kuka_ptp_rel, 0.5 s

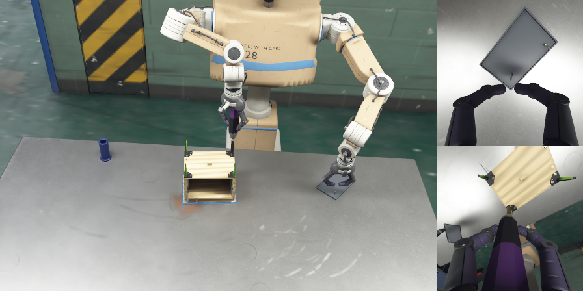R joints 118 11 -112 106 -64 24 -52, 342 -110 292, -6 3 -100, -54 -84 1, 26, tips 0 -26 145, 0 17 146. L joints 69 30 -94 63 -75 -6 36, 391 309 51, -14 0 -99, -6 100 0, 13, tips 0 15 130, 0 -14 130. Torso joints 581. Base. Camera 1726 -138 1416, -75 -1 -66, -4 100 3

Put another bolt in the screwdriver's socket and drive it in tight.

R: PTP_REL {A1 -0.01, A2 0.12, A3 -0.08, A4 -0.09, A5 -0.03, A6 0.01, A7 -0.24}
R: GRIP(10.9)
L: GRIP(12.4)
